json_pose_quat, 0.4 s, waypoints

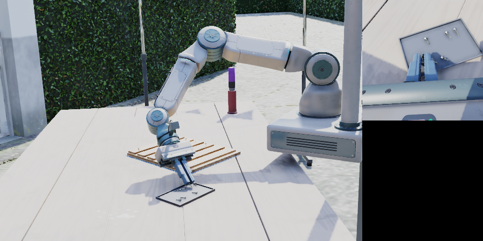R 295 504 26, -68 35 -64, 46 89 0, 6. Base. Camera -453 1706 574, 52 -82 -25, -85 -53 -4
{"arm": {"position": [0.295, 0.504, 0.026], "rotation": [0.410, -0.215, -0.881, -0.099], "gripper": 0.006}, "base": [0.000, 0.000, 0.000]}

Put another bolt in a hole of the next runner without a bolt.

{"arm": {"position": [0.307, 0.461, 0.073], "rotation": [0.359, -0.238, -0.897, -0.095], "gripper": 0.000}, "base": [0.000, 0.000, 0.001]}
